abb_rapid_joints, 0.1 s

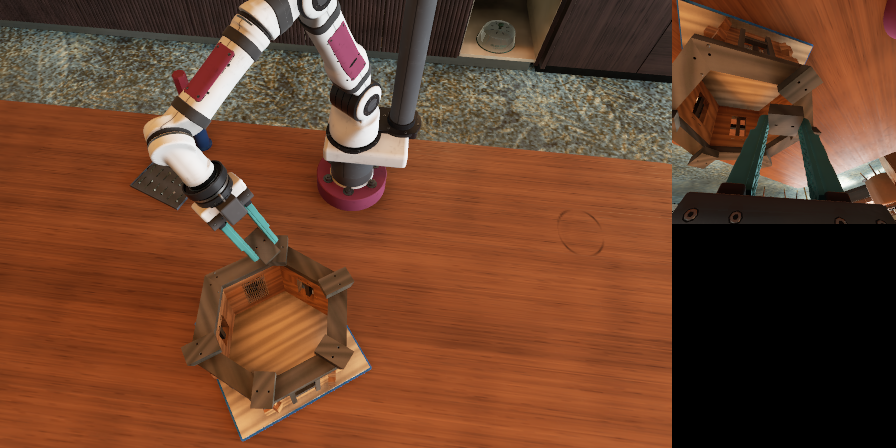R joints 36 18 100 -2 88 -120, 334 -126 243, 10 41 -91, -76 62 20, 33. Camera 707 46 936, -53 -6 -85, -12 99 0
MoveAbsJ [36.1,18.0,99.6,-1.8,88.0,-119.7], vmax, fine, tool0;
g_MoveTo 33.0;

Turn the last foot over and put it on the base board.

MoveAbsJ [42.8,25.6,92.1,1.7,91.3,-135.5], vmax, fine, tool0;
g_MoveTo 0.3;
